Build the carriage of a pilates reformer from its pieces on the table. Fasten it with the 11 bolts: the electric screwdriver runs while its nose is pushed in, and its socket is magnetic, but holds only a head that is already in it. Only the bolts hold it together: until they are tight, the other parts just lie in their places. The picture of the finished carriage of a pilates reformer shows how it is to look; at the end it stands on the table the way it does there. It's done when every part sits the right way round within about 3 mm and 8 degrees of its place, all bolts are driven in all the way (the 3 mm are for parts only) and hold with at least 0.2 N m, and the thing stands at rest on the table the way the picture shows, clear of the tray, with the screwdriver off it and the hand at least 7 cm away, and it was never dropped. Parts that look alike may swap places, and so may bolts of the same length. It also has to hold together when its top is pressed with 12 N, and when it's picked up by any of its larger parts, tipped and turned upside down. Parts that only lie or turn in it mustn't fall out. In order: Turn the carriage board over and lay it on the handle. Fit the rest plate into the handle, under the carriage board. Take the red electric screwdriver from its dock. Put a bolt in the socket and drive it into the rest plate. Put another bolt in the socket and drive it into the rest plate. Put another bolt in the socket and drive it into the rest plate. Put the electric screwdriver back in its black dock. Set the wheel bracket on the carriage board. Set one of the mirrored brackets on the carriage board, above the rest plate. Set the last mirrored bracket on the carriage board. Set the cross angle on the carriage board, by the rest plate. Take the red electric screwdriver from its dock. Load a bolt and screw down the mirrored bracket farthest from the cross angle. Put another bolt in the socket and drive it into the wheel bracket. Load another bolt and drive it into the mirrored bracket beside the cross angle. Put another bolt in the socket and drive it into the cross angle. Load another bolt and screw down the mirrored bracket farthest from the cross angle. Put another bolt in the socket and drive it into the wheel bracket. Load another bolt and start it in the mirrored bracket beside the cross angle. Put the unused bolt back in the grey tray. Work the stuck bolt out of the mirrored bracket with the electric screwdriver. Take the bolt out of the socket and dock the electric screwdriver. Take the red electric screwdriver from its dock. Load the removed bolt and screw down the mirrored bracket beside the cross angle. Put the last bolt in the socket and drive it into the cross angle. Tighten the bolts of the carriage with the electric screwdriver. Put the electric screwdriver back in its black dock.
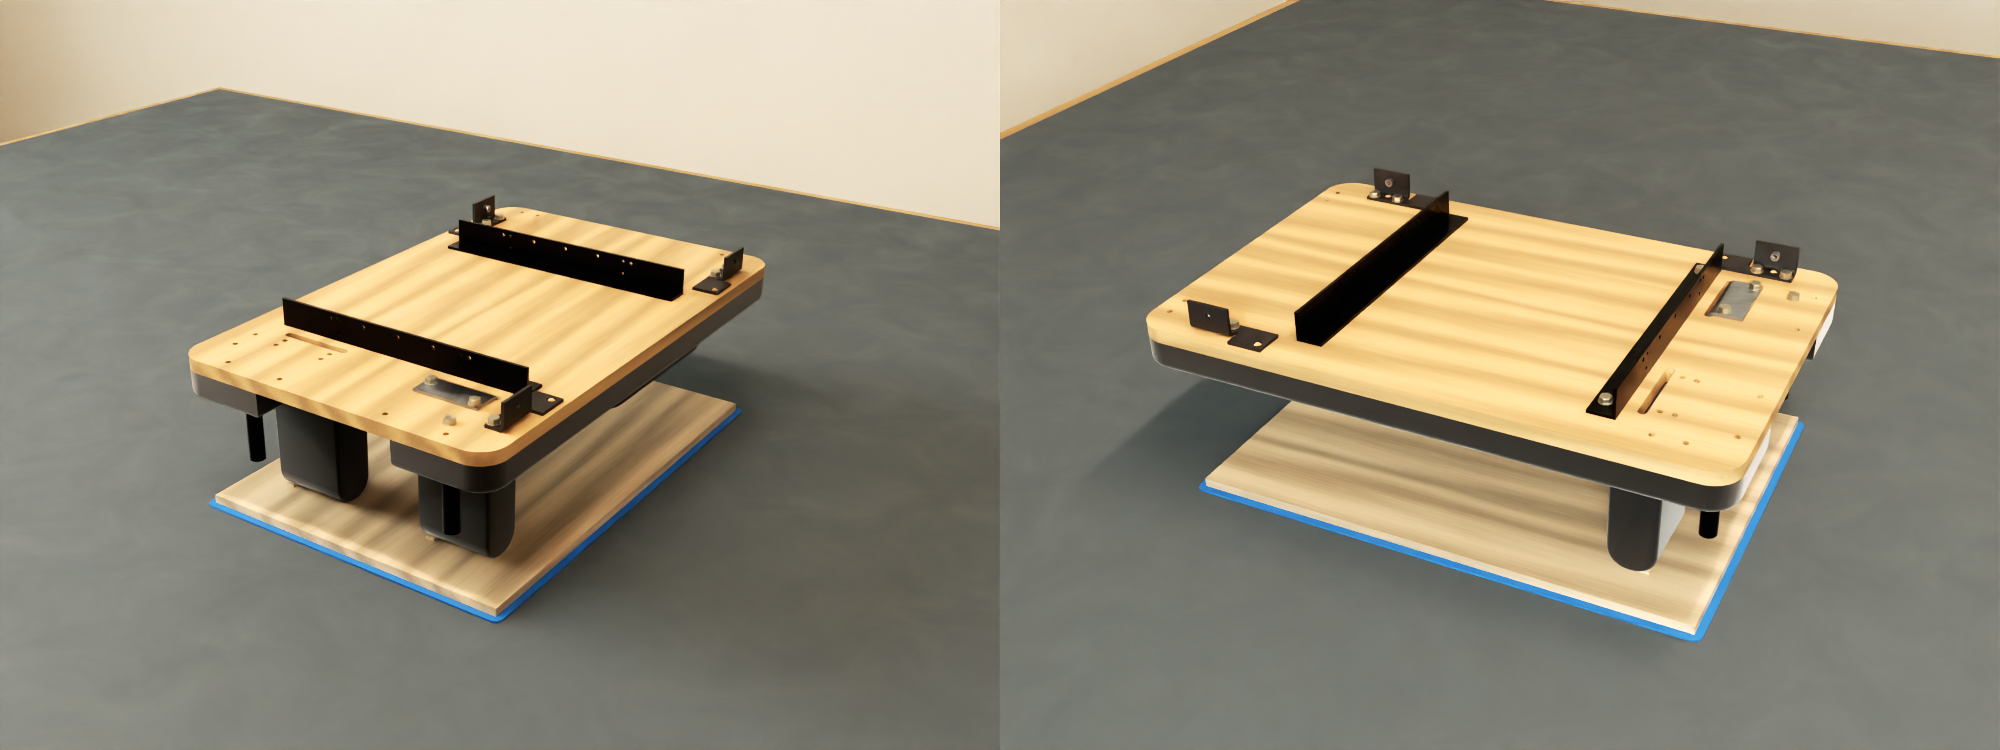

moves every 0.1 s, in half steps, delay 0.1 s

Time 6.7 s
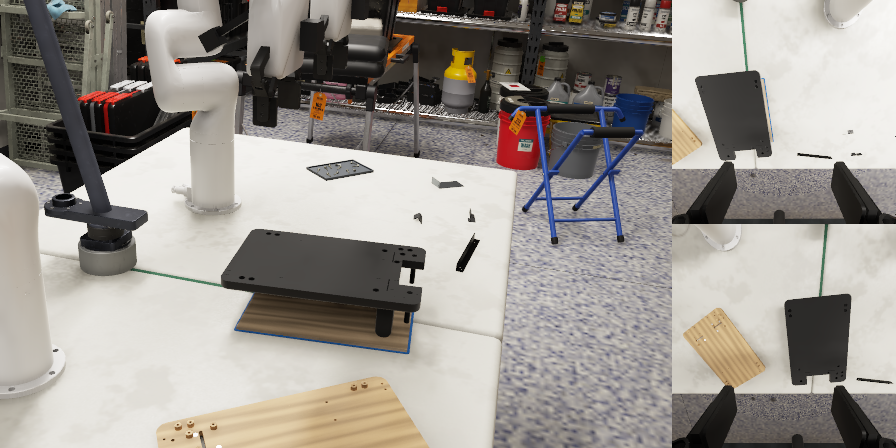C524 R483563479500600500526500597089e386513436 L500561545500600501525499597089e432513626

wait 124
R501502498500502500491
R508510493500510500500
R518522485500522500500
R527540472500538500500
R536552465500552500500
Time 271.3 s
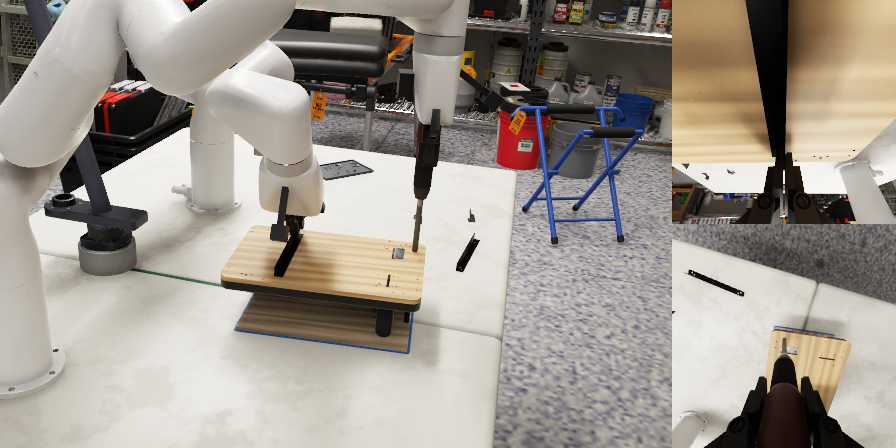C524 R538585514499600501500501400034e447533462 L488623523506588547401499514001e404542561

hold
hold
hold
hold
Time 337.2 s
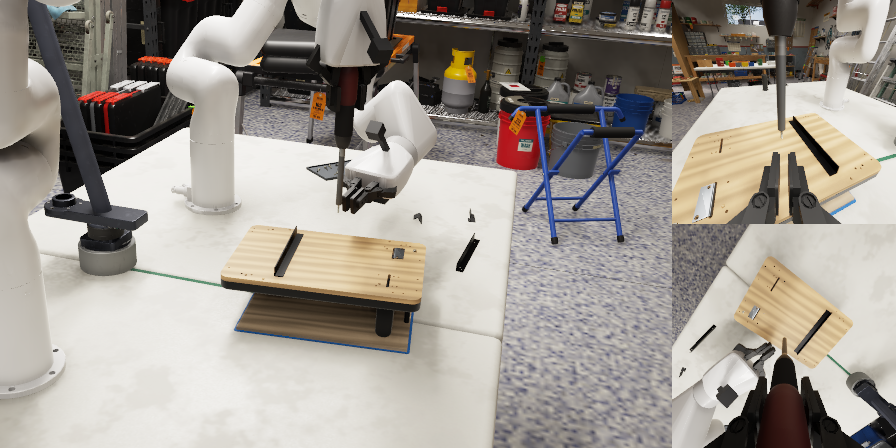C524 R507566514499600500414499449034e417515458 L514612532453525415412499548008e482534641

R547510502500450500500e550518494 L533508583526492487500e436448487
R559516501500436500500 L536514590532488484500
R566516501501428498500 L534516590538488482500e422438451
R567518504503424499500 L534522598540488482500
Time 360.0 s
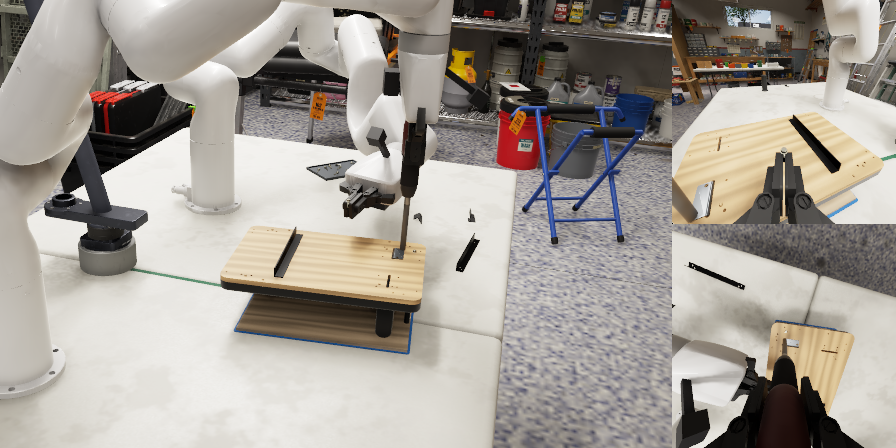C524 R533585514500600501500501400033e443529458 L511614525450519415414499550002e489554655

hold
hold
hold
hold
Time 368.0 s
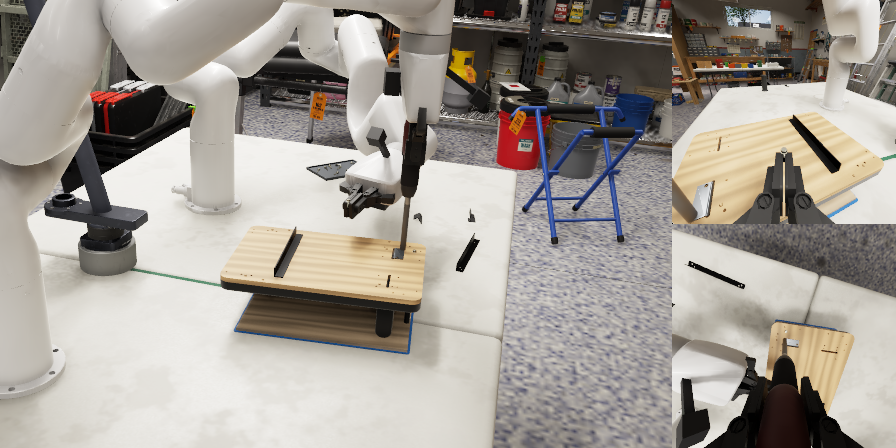C524 R533585514500600501500501400033e443529458 L511614525450519415414499550002e489554655

hold
hold
hold
hold
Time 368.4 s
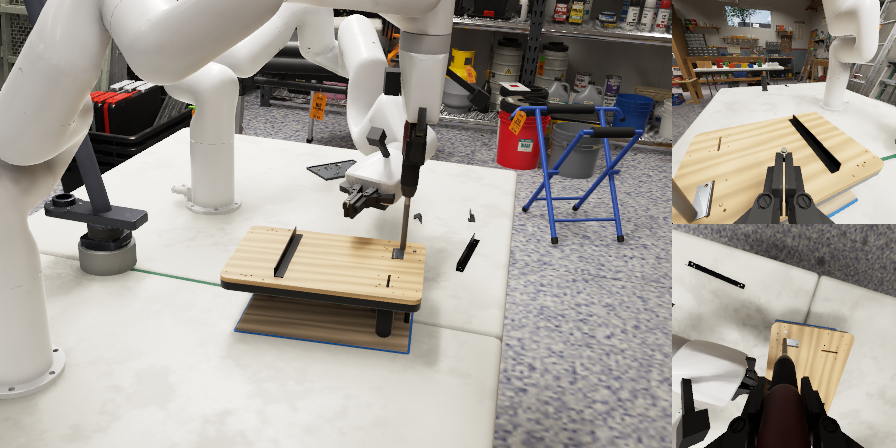C524 R533585514499600501500501400033e443529458 L511614525450519415414499550002e489554655

hold
hold
hold
hold
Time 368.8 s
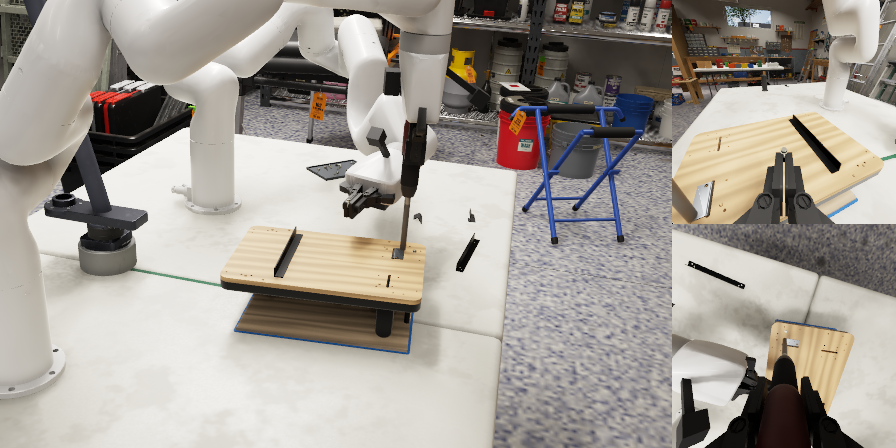C524 R533585514500600501500501400033e443529458 L511614525450519415414499550002e489554655

hold
hold
hold
hold
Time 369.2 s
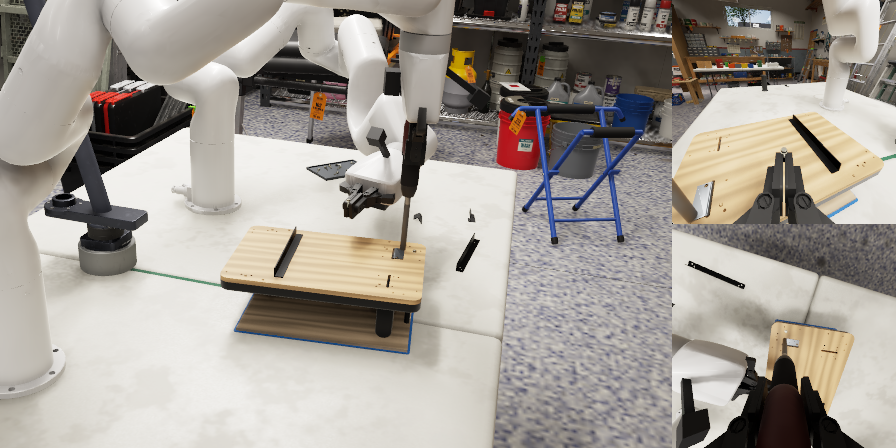C524 R533585514499600501500501400033e443529458 L511614525450519415414499550002e489554655

hold
hold
hold
hold
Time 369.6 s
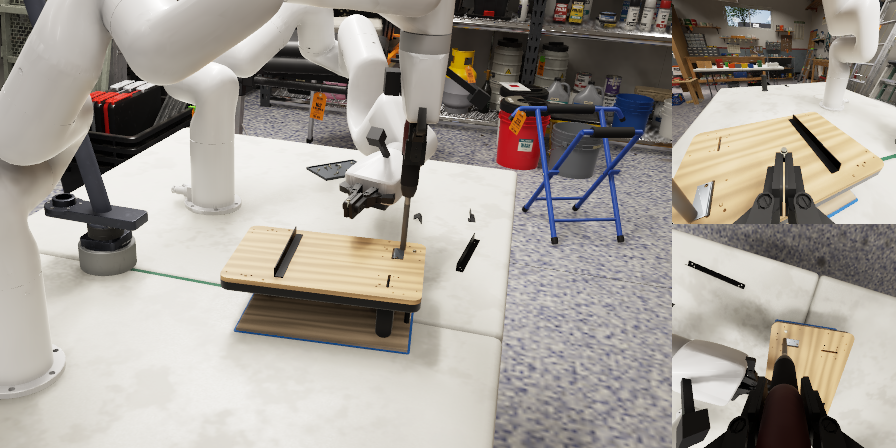C524 R533585514499600501500501400033e443529458 L511614525450519415414499550002e489554655

hold
hold
hold
hold
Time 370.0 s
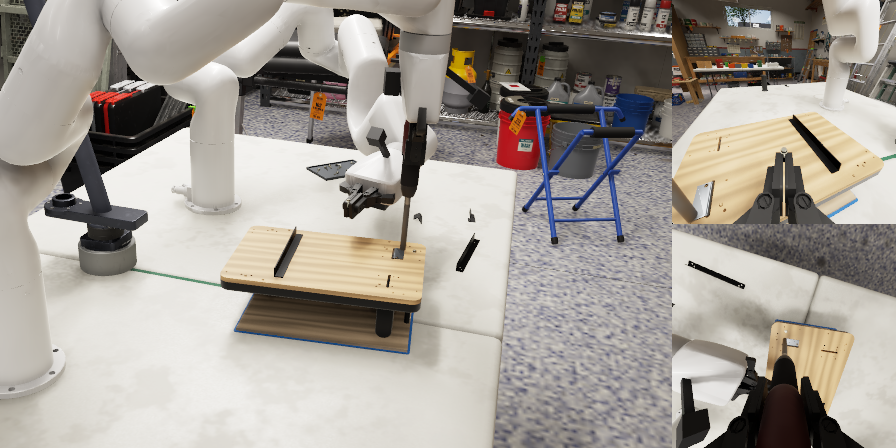C524 R533585514499600501500501400033e443529458 L511614525450519415414499550002e489554655

hold
hold
hold
hold
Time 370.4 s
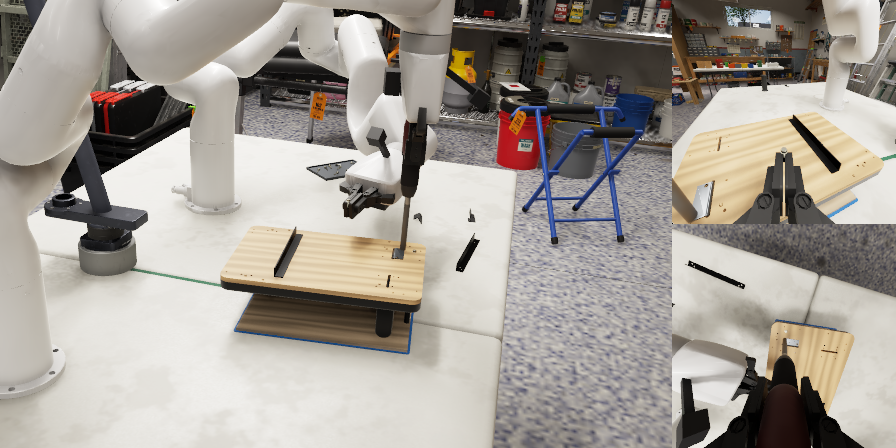C524 R533585514499600501500501400033e443529458 L511614525450519415414499550002e489554655

hold
hold
hold
hold
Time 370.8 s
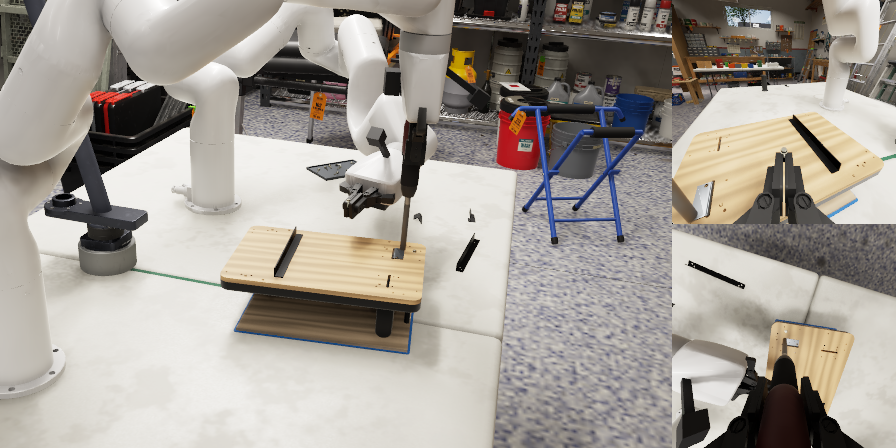C524 R533585514499600501500501400033e443529458 L511614525450519415414499550002e489554655

hold
hold
hold
hold
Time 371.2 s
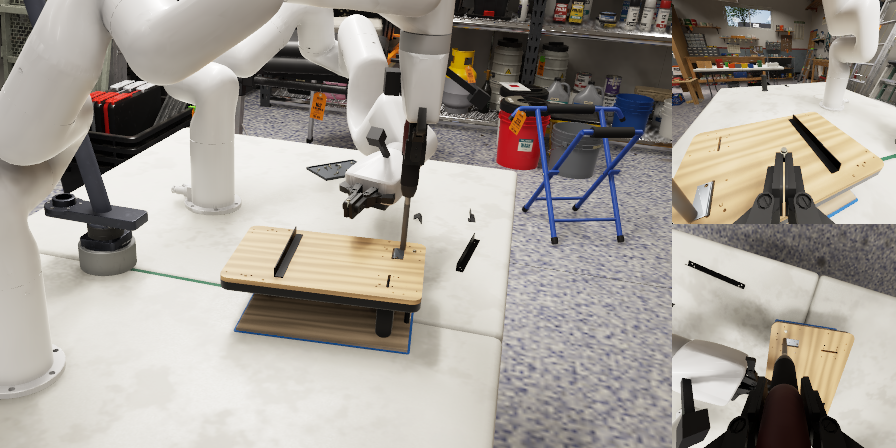C524 R533585514499600501500501400033e443529458 L511614525450519415414499550002e489554655

hold
hold
hold
hold
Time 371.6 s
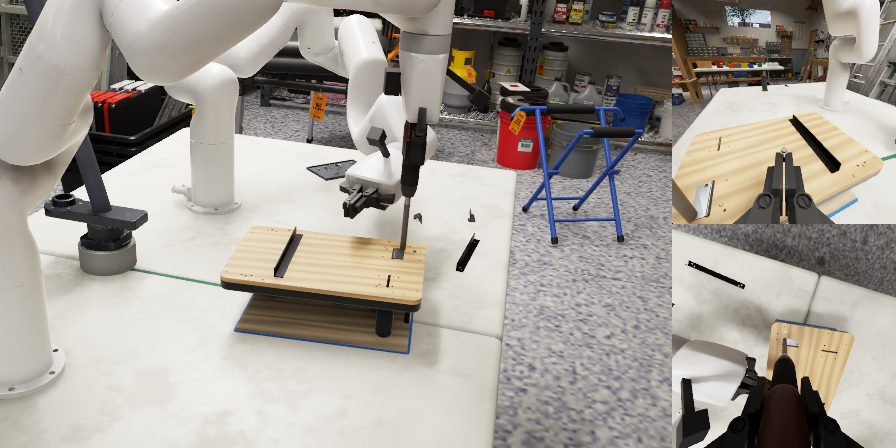C524 R533585514499600501500501400033e443529458 L511614525450519415414499550002e489554655

hold
hold
hold
hold
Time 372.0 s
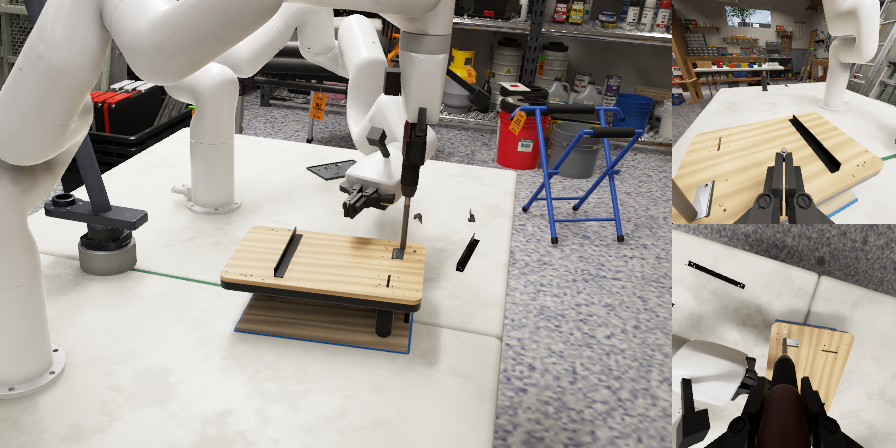C524 R533585514499600501500501400033e443529458 L511614525450519415414499550002e489554655

hold
hold
hold
hold
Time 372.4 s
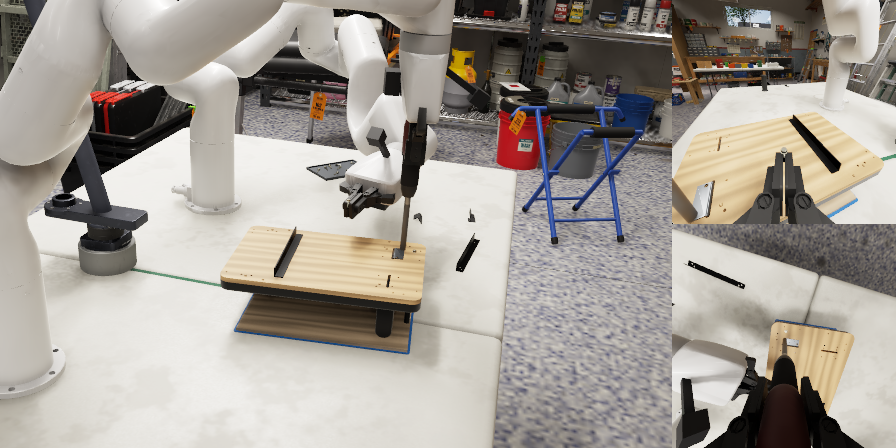C524 R533585514499600501500501400033e443529458 L511614525450519415414499550002e489554655

hold
hold
hold
hold
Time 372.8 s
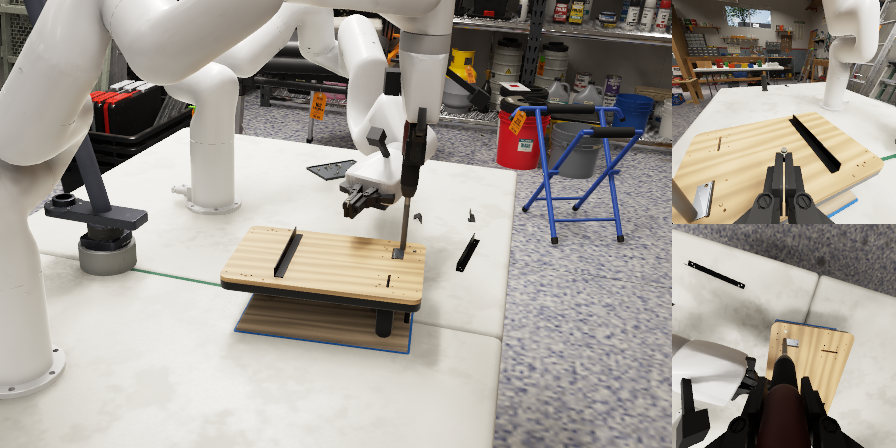C524 R533585514499600501500501400033e443529458 L511614525450519415414499550002e489554655

hold
hold
hold
hold
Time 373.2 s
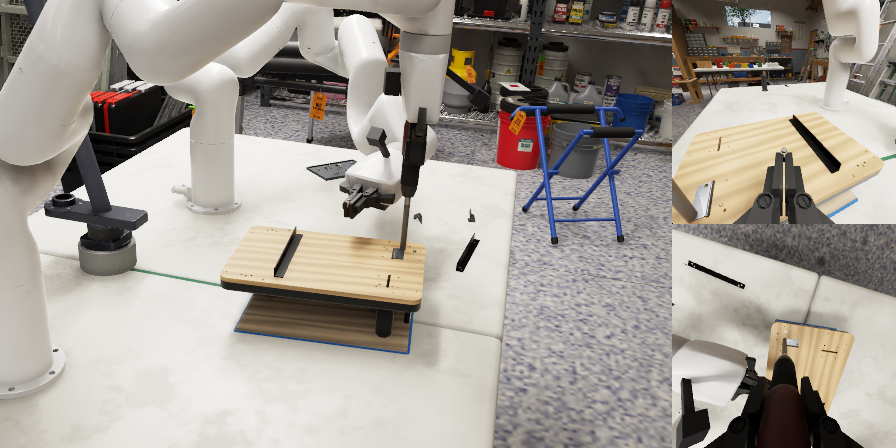C524 R533585514499600501500501400033e443529458 L511614525450519415414499550002e489554655

hold
hold
hold
hold
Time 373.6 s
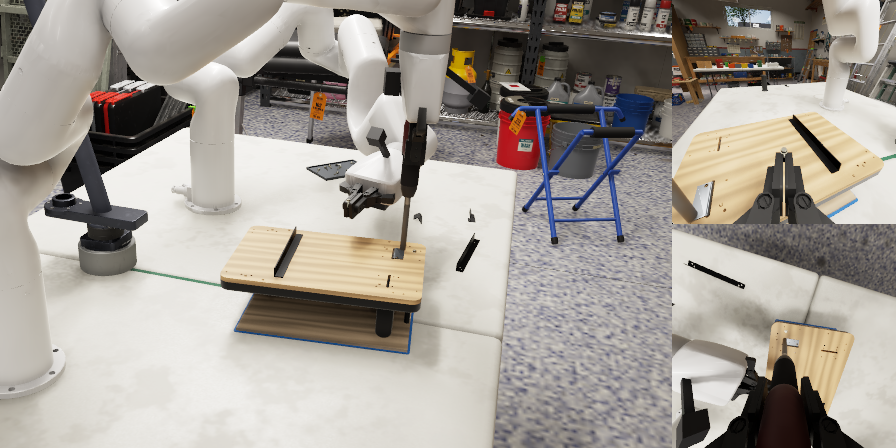C524 R533585514499600501500501400033e443529458 L511614525450519415414499550002e489554655

hold
hold
hold
hold
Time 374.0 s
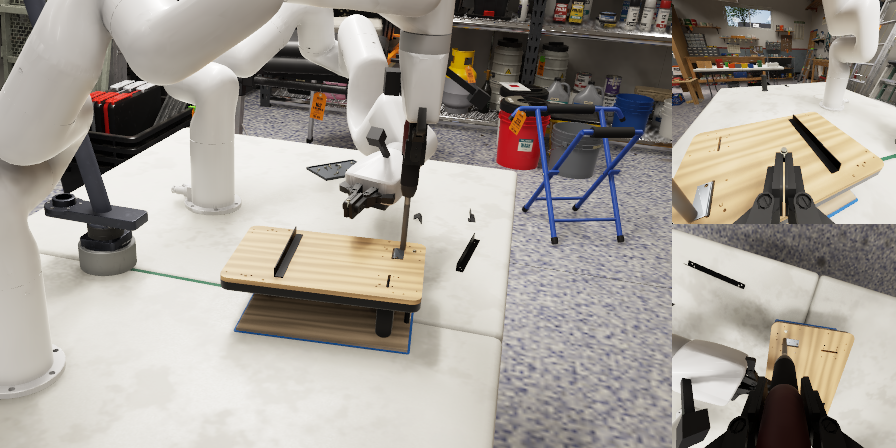C524 R533585514499600501500501400033e443529458 L511614525450519415414499550002e489554655

hold
hold
hold
hold
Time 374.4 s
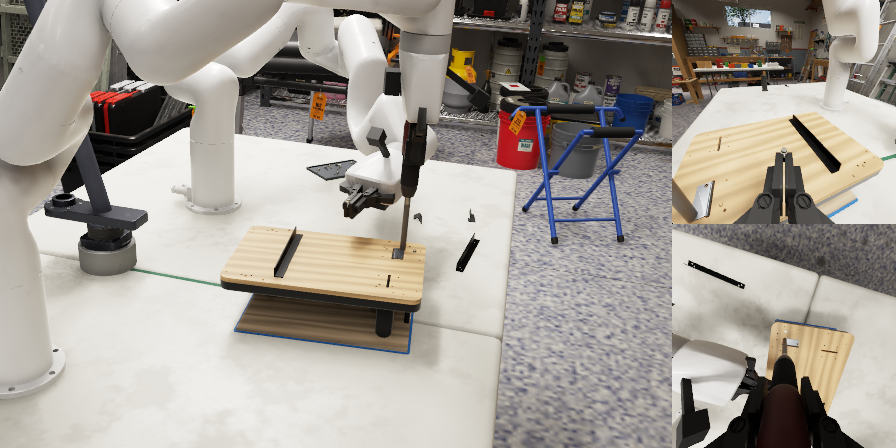C524 R533585514499600501500501400033e443529458 L511614525450519415414499550002e489554655

hold
hold
hold
hold
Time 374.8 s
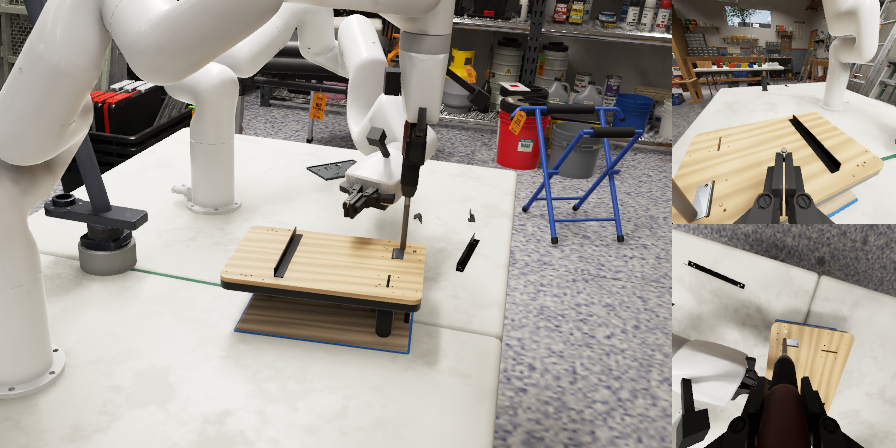C524 R533585514499600501500501400033e443529458 L511614525450519415414499550002e489554655

hold
hold
hold
hold
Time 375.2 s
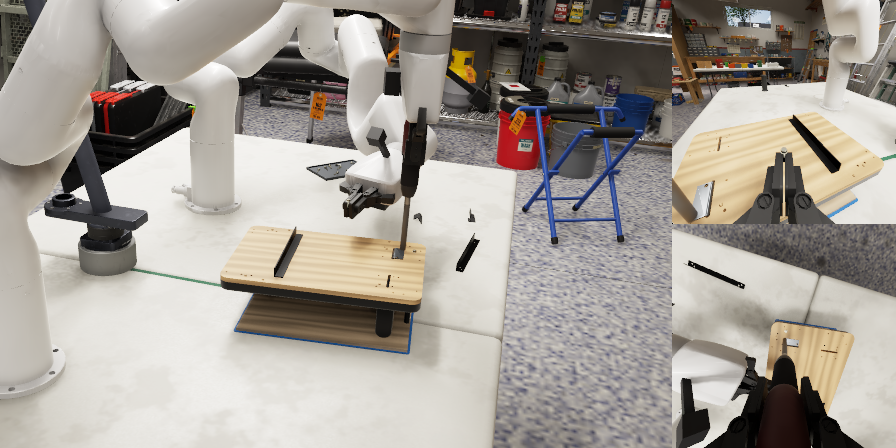C524 R533585514499600501500501400033e443529458 L511614525450519415414499550002e489554655

hold
hold
hold
hold
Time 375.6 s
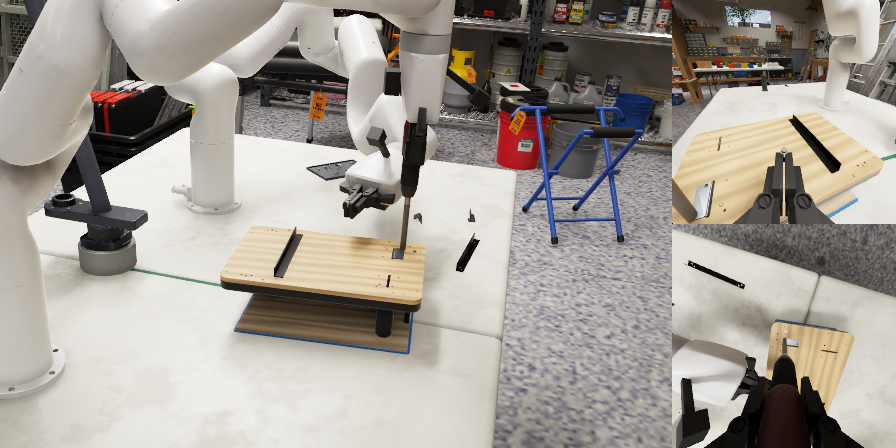C524 R533585514499600501500501400033e443529458 L511614525450519415414499550002e489554655

hold
hold
hold
hold
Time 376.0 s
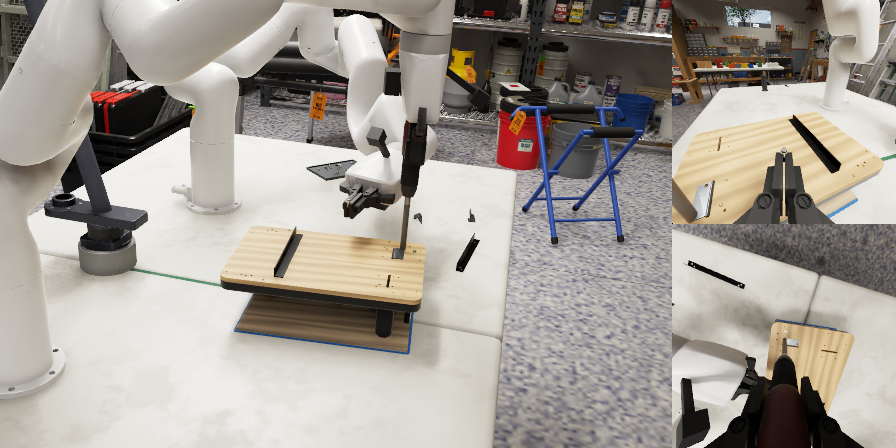C524 R533585514499600501500501400033e443529458 L511614525450519415414499550002e489554655

hold
hold
hold
hold
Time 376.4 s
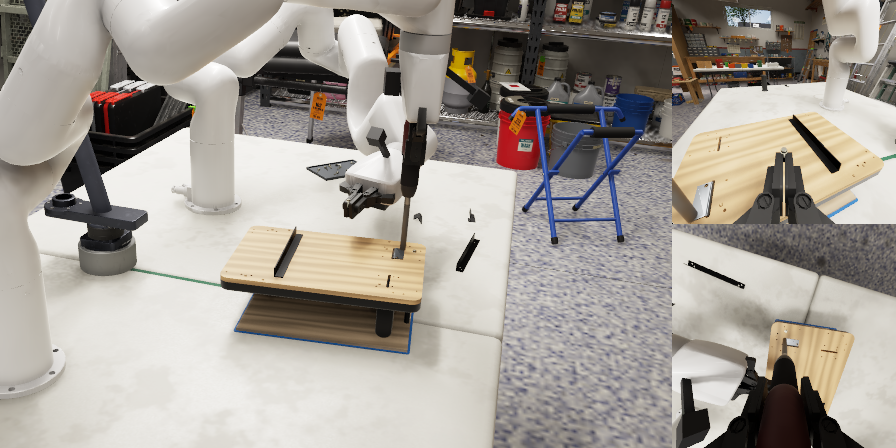C524 R533585514499600501500501400033e443529458 L511614525450519415414499550002e489554655

hold
hold
hold
hold
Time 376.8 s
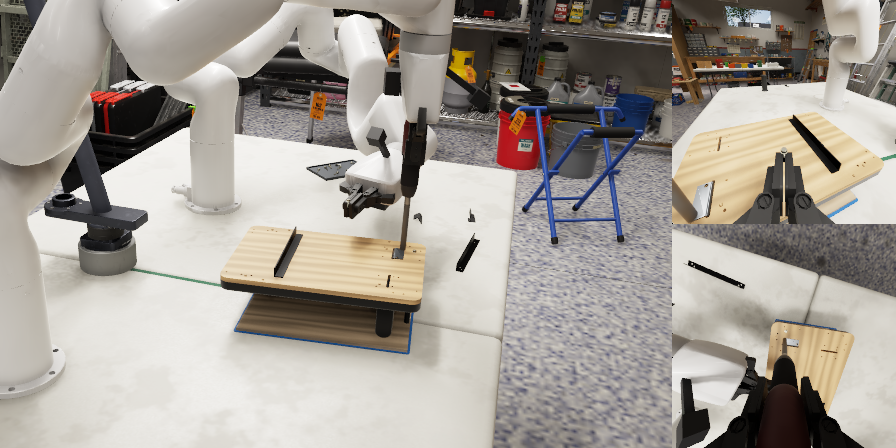C524 R533585514499600501500501400033e443529458 L511614525450519415414499550002e489554655

hold
hold
R498498499
R500496500 L497500501
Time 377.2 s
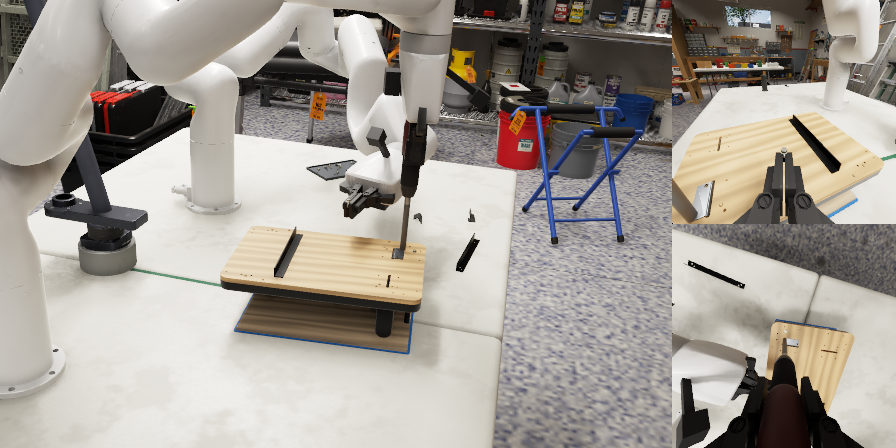C524 R533585514499600501500501400033e443529458 L511614525450519415414499550002e489554655

R500492500 L485500505
R500486500 L467500509
R497476501 L445500515
R497466501 L429502519e466486527
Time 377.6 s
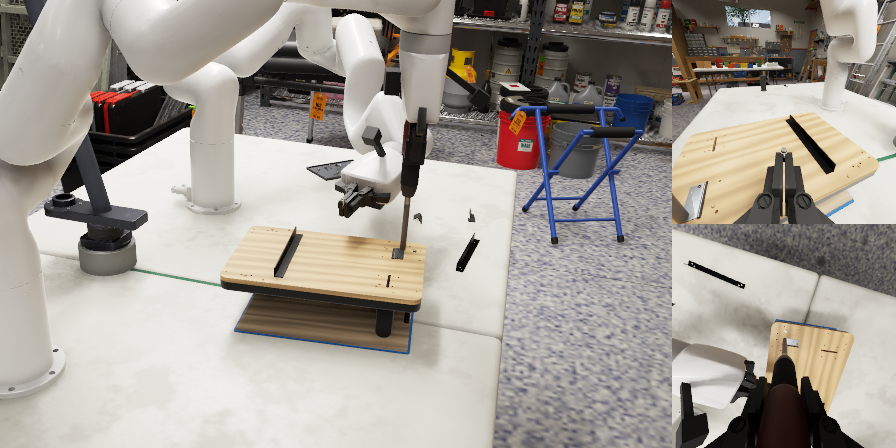C524 R533583514499600501500501400033e443529459 L505614527450519415414499550002e486553657

R493466501 L427504523
R484464500 L436504519
R465460501 L472504509
R447458500 L511502497
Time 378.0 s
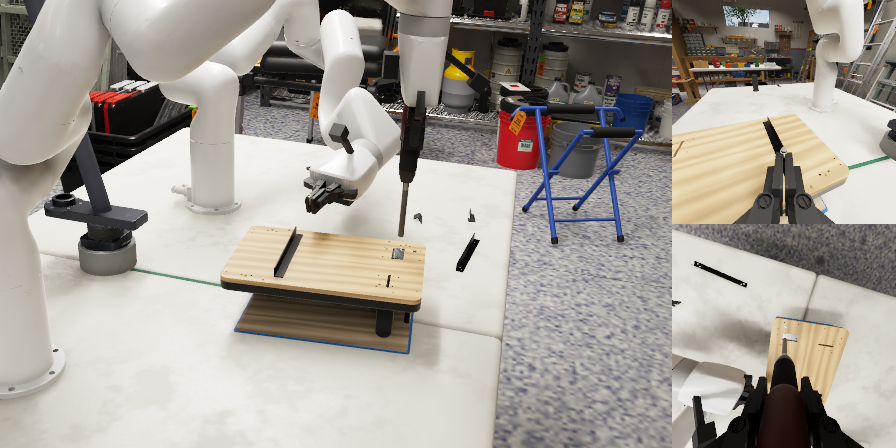C524 R531576514499600501500501400033e440527459 L493615530451519415413499550002e480551662

R430460502 L555502485
R418462502 L575502474500502500500
R419468500 L573502468e546512459
R431476495 L555504464
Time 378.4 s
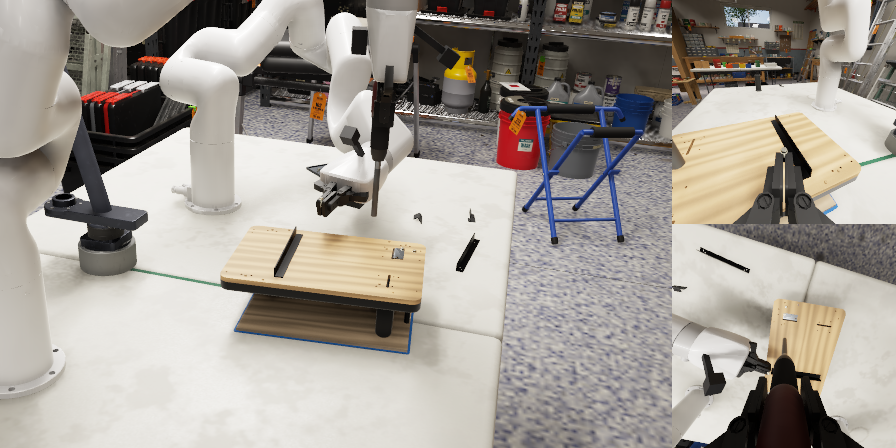C524 R513568514500600501501501400033e425518457 L506616526450519416414499551002e488554656

R449480496 L531506462
R463486500 L509508464
R482492499 L495506472
L494504483
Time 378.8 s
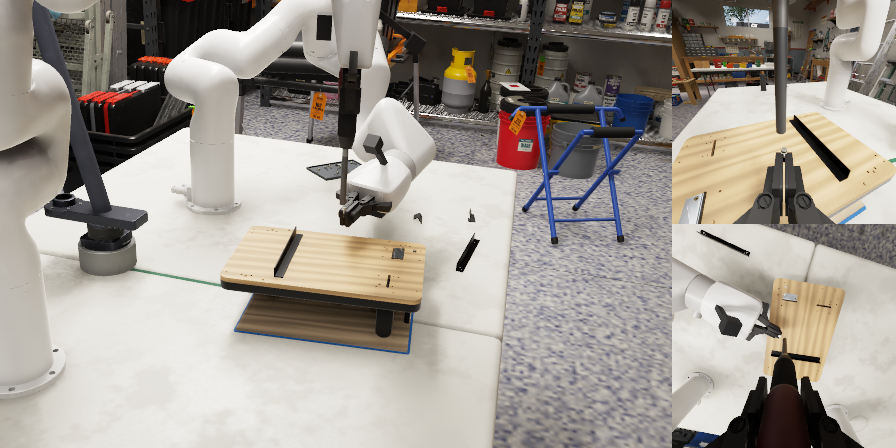C524 R505565514499600501500501400033e417515457 L509617519450519416414499551002e494557651

L494502490
hold
L500500500
hold
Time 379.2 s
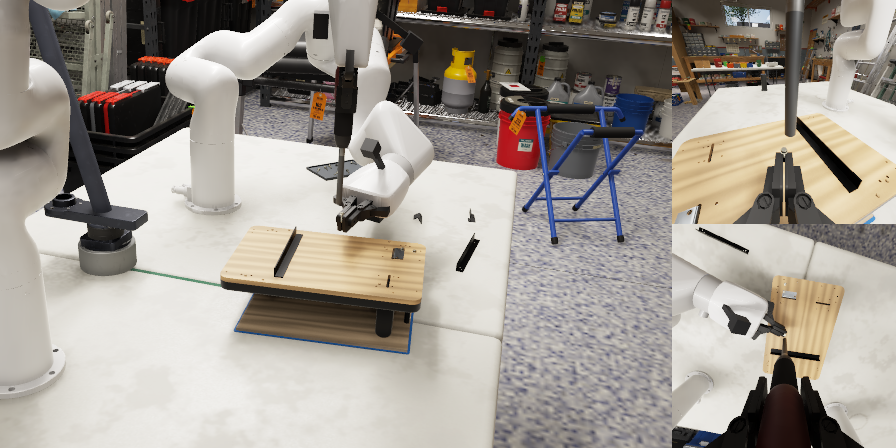C524 R505565514499600501500501400033e417515457 L509617517450519415414499551002e494557650

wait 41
L500498500
L497494501
L495488501
L493486501
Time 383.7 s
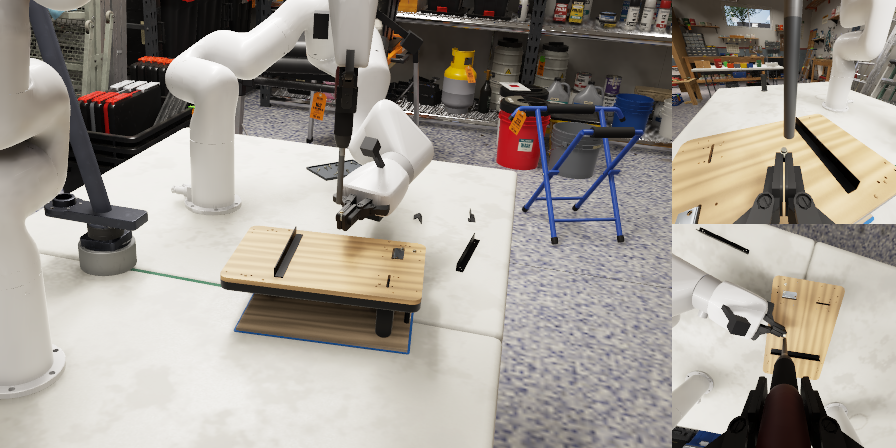C524 R505565514499600501500501400033e417515457 L508616517450519415414499551002e493556651

L495486501
L495486501
L497490501
L500494500
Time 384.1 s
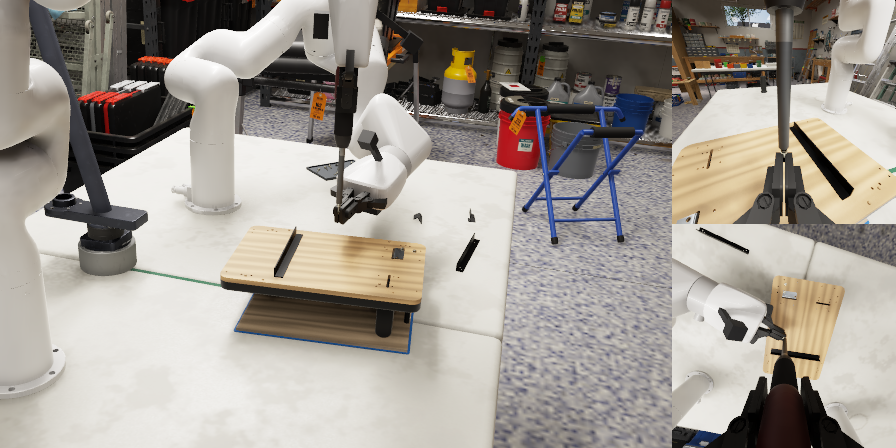C524 R505565514499600501500501400033e417515457 L507613518450519415414499551002e492555652

L500496500
hold
hold
hold
hold
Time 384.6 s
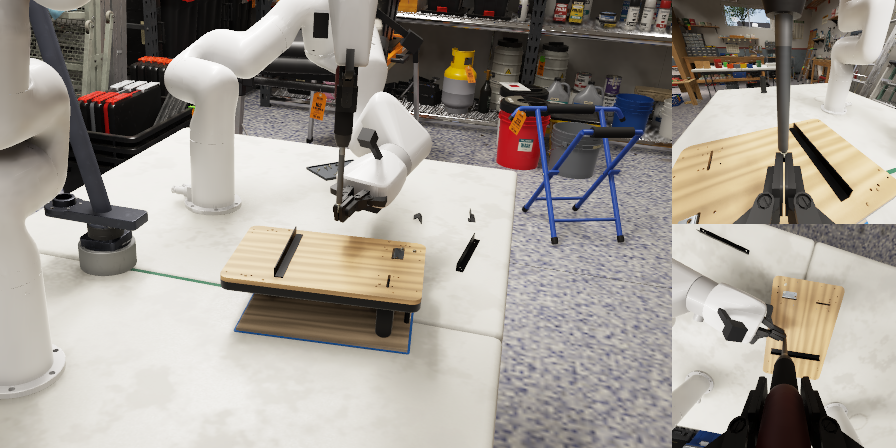C524 R505565514499600501500501400033e417515457 L507613518450519415414499551002e492555652

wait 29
L501500498
hold
L501500498
hold
